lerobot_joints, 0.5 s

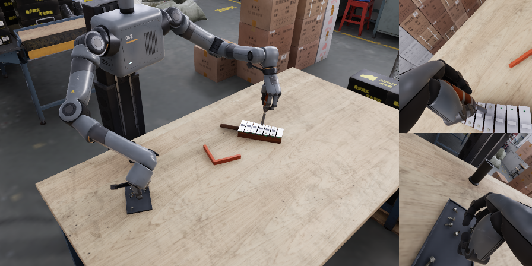R joints 27 49 -32 73 88 -103 -125, 455 -357 21, -3 1 -100, -76 65 3, 3, tips 17 33 107, 25 60 109, 6 44 75, -13 40 67. L joints 25 47 -15 98 61 -75 -4, 607 288 189, -13 -3 -99, -86 50 10, 20, tips 16 -27 123, 25 -62 124, 6 -66 124, -14 -43 56. Torso joints 702. Base. Camera 1246 -891 991, -53 60 -59, 75 66 -1
{"right_j1.pos": 26.6, "right_j2.pos": 48.6, "right_j3.pos": -32.1, "right_j4.pos": 72.7, "right_j5.pos": 87.5, "right_j6.pos": -103.1, "right_j7.pos": -124.8, "right_grip.pos": 3, "right_thumb_x.pos": 17.3, "right_thumb_y.pos": 33.0, "right_thumb_z.pos": 107.3, "right_index_x.pos": 25.2, "right_index_y.pos": 60.2, "right_index_z.pos": 108.7, "right_middle_x.pos": 5.6, "right_middle_y.pos": 43.8, "right_middle_z.pos": 75.0, "right_ring_x.pos": -13.1, "right_ring_y.pos": 40.0, "right_ring_z.pos": 66.9, "left_j1.pos": 24.7, "left_j2.pos": 47.5, "left_j3.pos": -15.3, "left_j4.pos": 97.7, "left_j5.pos": 61.3, "left_j6.pos": -75.3, "left_j7.pos": -3.9, "left_grip.pos": 21, "left_thumb_x.pos": 15.9, "left_thumb_y.pos": -27.1, "left_thumb_z.pos": 122.9, "left_index_x.pos": 24.8, "left_index_y.pos": -61.7, "left_index_z.pos": 124.4, "left_middle_x.pos": 5.6, "left_middle_y.pos": -66.1, "left_middle_z.pos": 124.1, "left_ring_x.pos": -13.6, "left_ring_y.pos": -42.7, "left_ring_z.pos": 56.2, "t1.pos": 702.2, "forward.pos": 0.0, "left.pos": 0.0, "turn_left.pos": 0.0}

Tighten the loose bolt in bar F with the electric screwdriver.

{"right_j1.pos": 26.5, "right_j2.pos": 48.6, "right_j3.pos": -32.1, "right_j4.pos": 72.7, "right_j5.pos": 87.5, "right_j6.pos": -103.0, "right_j7.pos": -124.8, "right_grip.pos": 3, "right_thumb_x.pos": 17.3, "right_thumb_y.pos": 32.8, "right_thumb_z.pos": 107.4, "right_index_x.pos": 24.8, "right_index_y.pos": 60.1, "right_index_z.pos": 108.2, "right_middle_x.pos": 5.6, "right_middle_y.pos": 43.9, "right_middle_z.pos": 75.3, "right_ring_x.pos": -13.1, "right_ring_y.pos": 40.0, "right_ring_z.pos": 67.0, "left_j1.pos": 20.3, "left_j2.pos": 47.2, "left_j3.pos": -16.5, "left_j4.pos": 105.2, "left_j5.pos": 53.8, "left_j6.pos": -70.5, "left_j7.pos": -0.8, "left_grip.pos": 5, "left_thumb_x.pos": 19.7, "left_thumb_y.pos": -58.9, "left_thumb_z.pos": 110.0, "left_index_x.pos": 24.8, "left_index_y.pos": -50.5, "left_index_z.pos": 120.3, "left_middle_x.pos": 4.6, "left_middle_y.pos": -49.5, "left_middle_z.pos": 117.4, "left_ring_x.pos": -13.4, "left_ring_y.pos": -42.3, "left_ring_z.pos": 56.3, "t1.pos": 702.3, "forward.pos": 0.0, "left.pos": 0.0, "turn_left.pos": 0.0}
